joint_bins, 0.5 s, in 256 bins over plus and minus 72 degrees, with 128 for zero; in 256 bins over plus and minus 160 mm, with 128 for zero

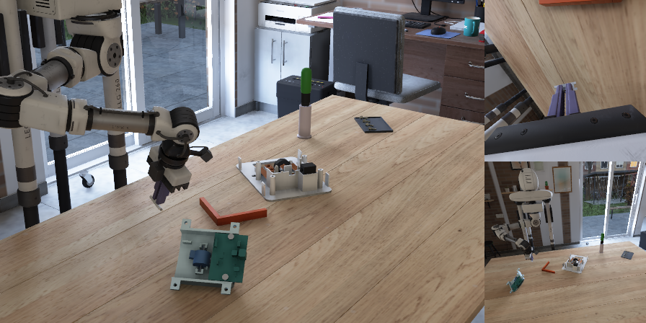R joints 76 88 -106 130 101 -91 -24, 496 -59 80, -42 6 -90, 88 -21 -43, 5. Torso joints 658. Base. Camera 1574 -1134 779, -57 73 -37, 79 61 0

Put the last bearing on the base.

96 122 131 125 126 120 99 1 134 128 128 128
